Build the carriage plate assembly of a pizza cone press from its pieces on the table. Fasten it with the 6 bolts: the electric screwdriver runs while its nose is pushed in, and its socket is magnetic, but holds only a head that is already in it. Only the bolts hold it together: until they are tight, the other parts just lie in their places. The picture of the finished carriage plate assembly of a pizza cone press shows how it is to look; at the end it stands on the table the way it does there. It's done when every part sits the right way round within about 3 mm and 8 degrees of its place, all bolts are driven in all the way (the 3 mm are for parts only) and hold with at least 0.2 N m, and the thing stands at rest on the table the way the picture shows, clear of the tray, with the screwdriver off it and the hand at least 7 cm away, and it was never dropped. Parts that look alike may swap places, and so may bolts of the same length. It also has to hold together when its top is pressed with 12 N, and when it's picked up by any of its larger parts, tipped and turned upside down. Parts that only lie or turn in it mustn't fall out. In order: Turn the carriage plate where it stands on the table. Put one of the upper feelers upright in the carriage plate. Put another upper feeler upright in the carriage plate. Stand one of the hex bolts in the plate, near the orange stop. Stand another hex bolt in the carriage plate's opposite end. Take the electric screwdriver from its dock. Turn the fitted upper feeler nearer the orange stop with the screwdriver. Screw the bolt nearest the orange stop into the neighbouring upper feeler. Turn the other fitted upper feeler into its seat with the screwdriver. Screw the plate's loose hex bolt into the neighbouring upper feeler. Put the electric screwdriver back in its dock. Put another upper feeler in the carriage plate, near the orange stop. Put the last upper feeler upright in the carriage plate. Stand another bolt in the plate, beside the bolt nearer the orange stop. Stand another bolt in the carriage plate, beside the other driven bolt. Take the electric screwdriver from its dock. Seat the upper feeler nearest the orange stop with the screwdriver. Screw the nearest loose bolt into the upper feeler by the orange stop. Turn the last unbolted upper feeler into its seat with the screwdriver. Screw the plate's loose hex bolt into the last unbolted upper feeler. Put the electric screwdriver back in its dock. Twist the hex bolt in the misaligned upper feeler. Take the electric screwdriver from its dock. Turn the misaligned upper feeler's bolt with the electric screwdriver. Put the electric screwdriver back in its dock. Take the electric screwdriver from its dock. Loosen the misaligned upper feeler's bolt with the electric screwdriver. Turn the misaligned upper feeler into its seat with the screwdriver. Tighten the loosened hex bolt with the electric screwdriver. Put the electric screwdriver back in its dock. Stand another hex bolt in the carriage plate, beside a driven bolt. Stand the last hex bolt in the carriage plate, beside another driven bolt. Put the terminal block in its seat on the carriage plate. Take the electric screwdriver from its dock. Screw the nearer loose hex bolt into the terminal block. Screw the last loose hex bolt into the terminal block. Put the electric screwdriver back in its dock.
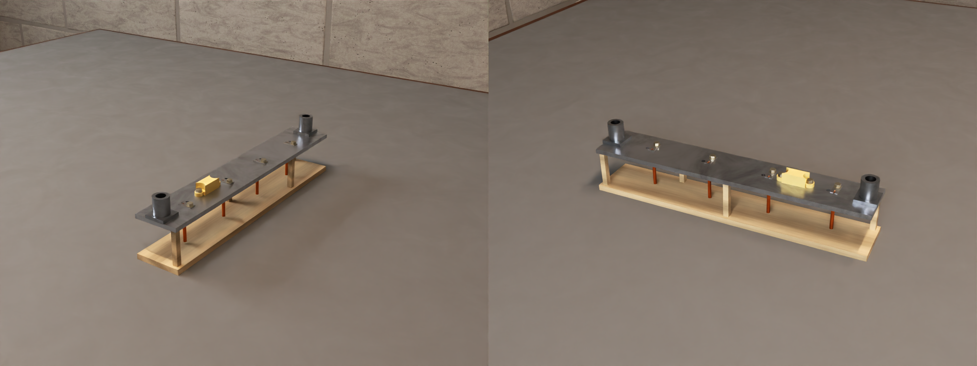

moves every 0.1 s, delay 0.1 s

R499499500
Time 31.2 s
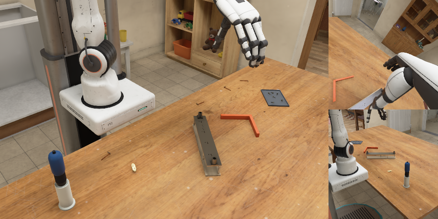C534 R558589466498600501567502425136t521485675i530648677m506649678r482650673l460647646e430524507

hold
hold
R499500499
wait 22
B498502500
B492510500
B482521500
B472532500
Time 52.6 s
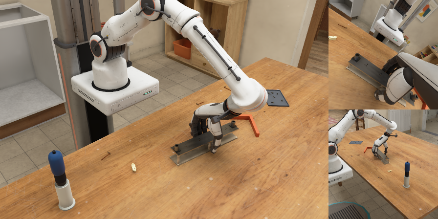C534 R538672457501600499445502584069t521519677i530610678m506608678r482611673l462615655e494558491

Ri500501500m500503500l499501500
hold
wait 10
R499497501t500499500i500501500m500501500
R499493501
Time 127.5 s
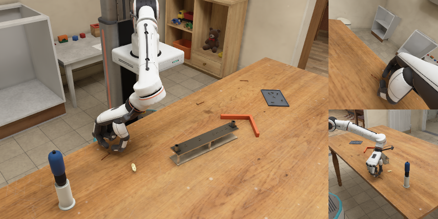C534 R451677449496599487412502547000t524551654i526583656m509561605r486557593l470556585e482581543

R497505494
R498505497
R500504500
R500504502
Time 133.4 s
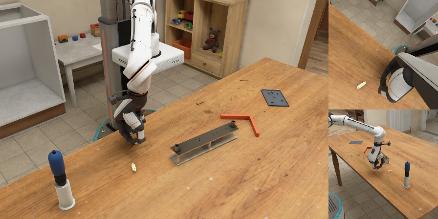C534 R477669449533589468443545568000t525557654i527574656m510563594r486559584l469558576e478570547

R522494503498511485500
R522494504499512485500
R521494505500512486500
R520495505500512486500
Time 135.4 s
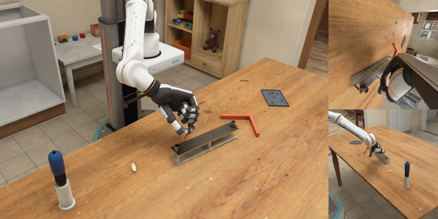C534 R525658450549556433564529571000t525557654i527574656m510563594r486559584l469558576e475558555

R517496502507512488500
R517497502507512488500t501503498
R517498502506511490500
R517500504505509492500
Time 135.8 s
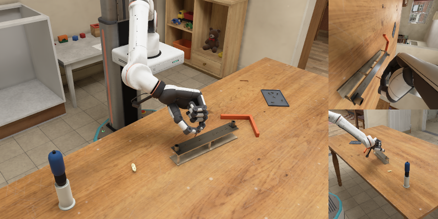C534 R532656449546555430580509560000t525557654i527574656m510563594r486559584l469558576e476557556

R514501505504505494500
R507503504501502497500
R502503502
hold
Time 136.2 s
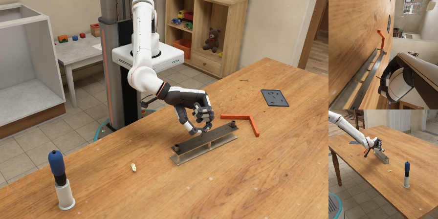C534 R538657450544556430585499552000t525557654i527574656m510563594r486559584l469558576e478556556

R500500501
hold
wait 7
Ri500499500
hold
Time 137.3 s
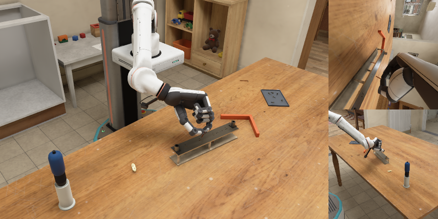C534 R538658450544556429585499552000t525557654i527574656m510563594r486559584l469558576e478557556

hold
hold
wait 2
R500499502499500499500t501505498i500498499m500500499r500501499l500500499
R499501503497500498500i500497499m500500498r500501497l500501498
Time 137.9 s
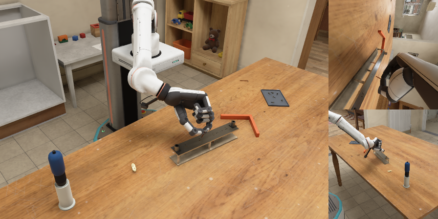C534 R538658450544555429585499552000t525557654i527574656m510563594r486559584l469558576e478557556

R497503504493499496500m500501497l500501497
R496505506489499493500m500501497r500501497
R495506506490500493500t501505497
R496505504494500495500m500500498r500501498
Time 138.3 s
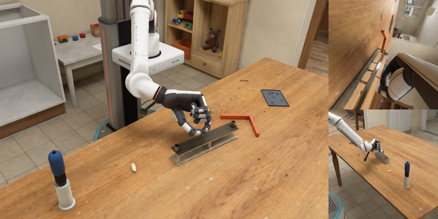C534 R537659452548543424585499553000t525557655i527574657m510564591r486560581l469559573e477558555

R499502503497500498500
R500501502
hold
Rl500501499
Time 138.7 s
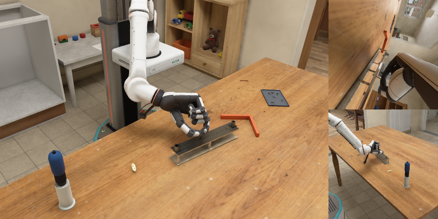C534 R536660452549539422585498553000t525557655i527574657m510564589r486560580l469559573e476559554

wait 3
R500499501
hold
R501500501
hold
hold
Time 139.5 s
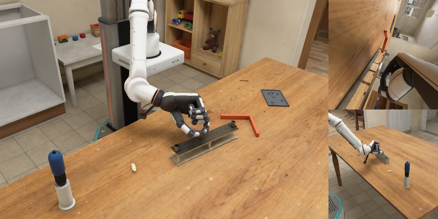C534 R537660452549539422585498553000t525557655i527574657m510564589r486561579l468560572e476559554

hold
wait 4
R500499501499500500500
hold
R500500500
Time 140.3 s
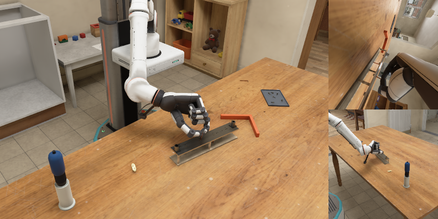C534 R537660452549539422585499553000t525557655i527574657m510564589r486561579l468560572e476559554

R500499500
R501499500
R501499499
R501499499
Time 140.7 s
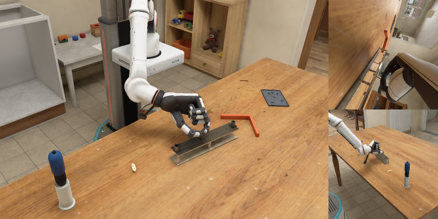C534 R537660452549539422585499553000t525557655i527574657m510564589r486561579l468560572e476559554

R501499500
R501499500
R501499499
R501499499
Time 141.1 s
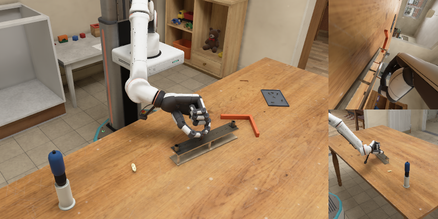C534 R537661451549538422585499553000t525557655i527574657m510564589r486561579l468560572e476560554

R500500499t501504498i500498500m499500501r499500501l501499501
R500500500m499500502r500500502l501499502
Rm500499503
R500498502r500500502l501499502
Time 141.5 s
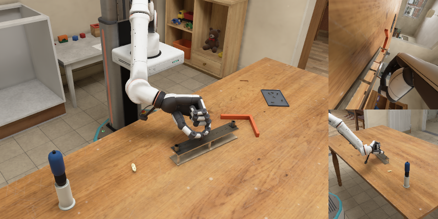C534 R538661451549539422585499553000t525557655i527573657m509564589r486560580l469559572e476560553

R499499502
R498499502m500500501
R498500503
R499499503
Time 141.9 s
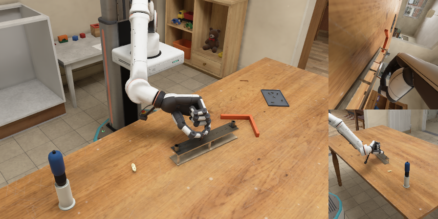C534 R537661451549538422585499553000t525557655i527573657m509563592r486560582l469558575e476560554

R499499503
R499499503t501504497
R499499503t501505497i501498499r500500499
R499500502m500501498r500500498l500501499
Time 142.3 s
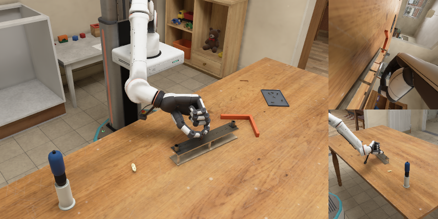C534 R537661452549538422585499553000t525557655i527573657m509563592r486560582l469558575e476560554

Rr500501498l500501498
R500499501i500497498m500501498
Rr500501498
Rm500500499
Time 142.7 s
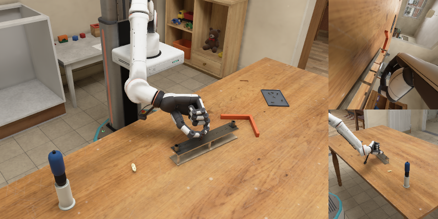C534 R537661452549538422585499553000t525558655i527574657m509564590r486561580l469559573e476560554

hold
hold
R500498501499499500500
R499498502498499499500
R499499503497500498500
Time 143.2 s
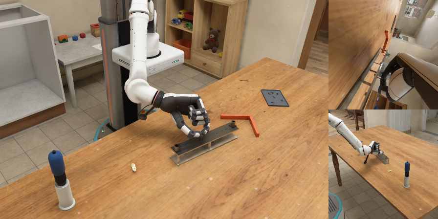C534 R537661452550538422585499553000t525558654i527574657m509564589r486561579l469559573e476560554

R499500504496500497500
R498500504495500496500
R498500505495500496500
R498500504495500497500
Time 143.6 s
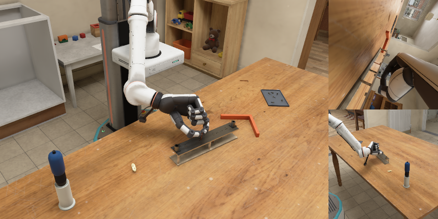C534 R536661453551531420585498553000t525558654i527574657m509564589r486561579l469559573e475561553

R498499503
R498499502
hold
R499500501
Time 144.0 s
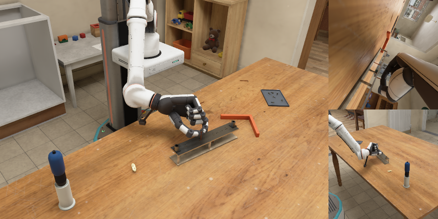C534 R536661454552526419585499553000t525558654i527574657m509564589r486561579l469559573e475562552

R500501501
hold
R501499500
R501499499
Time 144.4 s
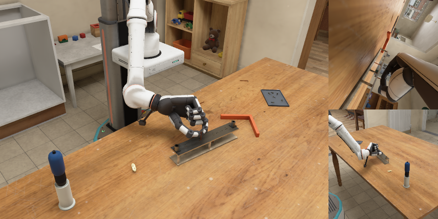C534 R536662454552526419584498553000t525558654i526574657m509564589r486561579l469559573e474562552

hold
hold
hold
hold
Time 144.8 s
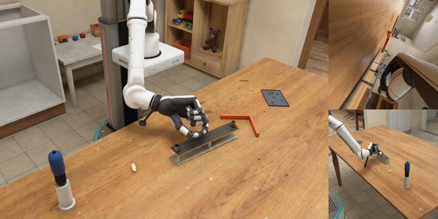C534 R536662453552527419584498553000t525558654i527574657m510564589r486561579l469559573e475563552

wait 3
R499500501
R499501501501500501500
R500502501
R500502501502501501500i501496498
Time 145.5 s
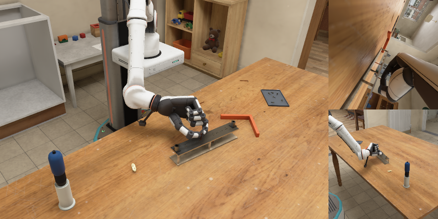C534 R536662453552527419584499553000t525558654i527574657m510564589r486561579l469559573e475563552

R500503502502501501500
R500502502501500501500
R500502502501500501500
hold
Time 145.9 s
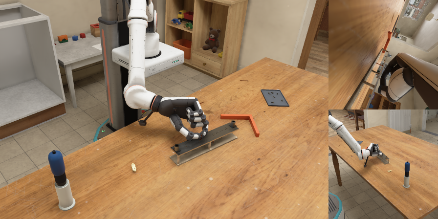C534 R536664453551530419585499553000t525558654i527574657m509564589r486561579l469559573e475563552

hold
hold
hold
hold
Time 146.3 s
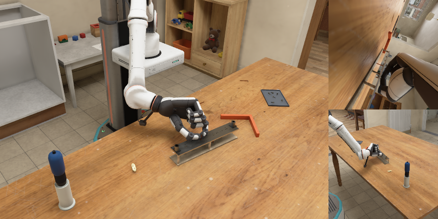C534 R536664453551531419585499553000t525558654i527574657m509564589r486561579l469559573e475563552

Rt500503498i500497498
Rt500501499i500499499
Rt500499500i500501500
Rt500499500
Rt500498500i500502500
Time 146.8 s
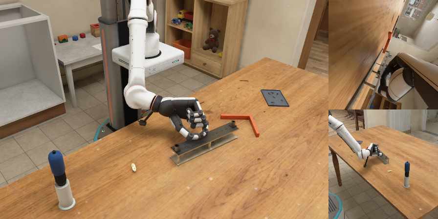C534 R536664453551531419585499553000t525557654i527574657m509564589r486561579l469559573e475563552

R500499501t500496500i499505500m500500502r500499501l500499501
Rt500493500i499508500m500500503r500499502l500499502
Rt500492500i499508500m500501506r500496505l500500504
Rt500495500m499498510r500498508l501499504
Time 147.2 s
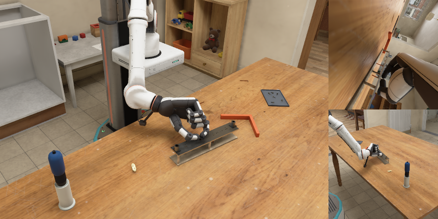C534 R536664453551531419585499553000t525553654i526579657m510564591r486560581l468558573e475563552

Rt500498500r500499505l502498508
Rm499501505r500500503
Rm500500503r500500503l500500504
Rm500500503l500500502
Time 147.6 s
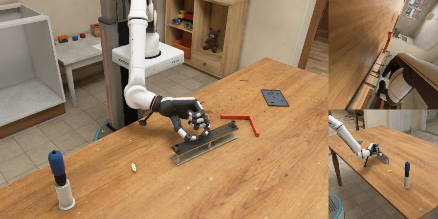C534 R536664453551531419585499553004t525548654i526585657m509563601r486558588l470556582e475563552

Rm500500503r500500503l500499502
Rm500500503r500500503
Rr500500503
Rl501500501
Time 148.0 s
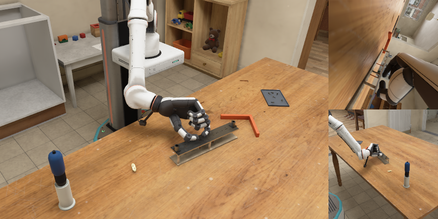C534 R536664453551531419585499553004t525548654i526585657m509562604r486558592l469555584e475563552

hold
R499499502
R498498503r500499501
R497497505
R496497507i500499500
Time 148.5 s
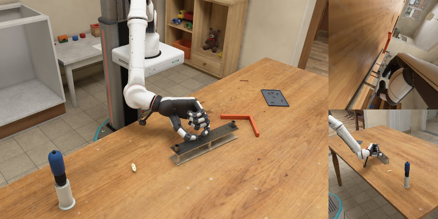C534 R536664454551531419585499553004t525548654i526585657m509562605r486557594l470555585e475562552

R494496510t500501500i500498499
R493492511t500503499i500496498m500500497r500501497l500500497
R494489509t500504499m500500495r500500496l501500496
R497492507t500504499i500496499r500500496
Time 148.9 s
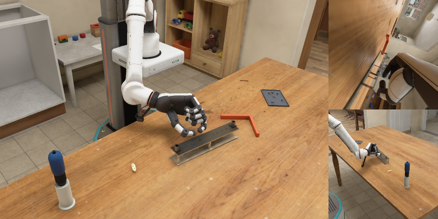C534 R533662458550531419585499553001t525550654i526582656m509562603r486557592l470556583e474559554

R499494504m500500495r500500496l501501496
Rt500502500i500498500m500500496r500500496l501501496
Rt499498501i499503501m500499505r500500503l500500503
Rm500500508r499501505l499500504
